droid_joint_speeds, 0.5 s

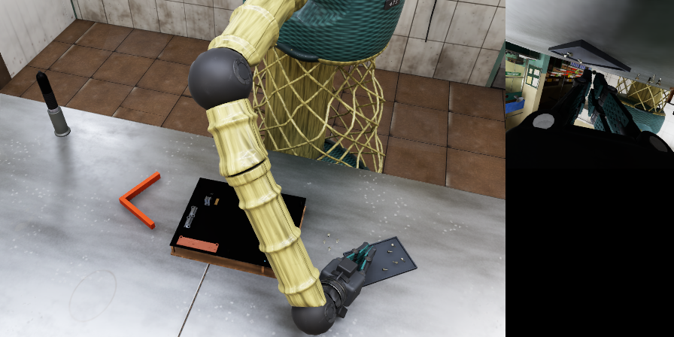R joints 98 59 29 76 5 -84 37, 616 -460 811, -24 93 -29, -97 -25 -2, 7. Torso joints 686. Base. Camera 960 -1035 1762, -55 41 -73, 60 80 0

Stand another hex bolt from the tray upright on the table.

[0.17, 0.29, 0.04, 0.33, -0.10, 0.45, -0.36, 0.93, 0.000, 0.000, 0.000, 0.000]
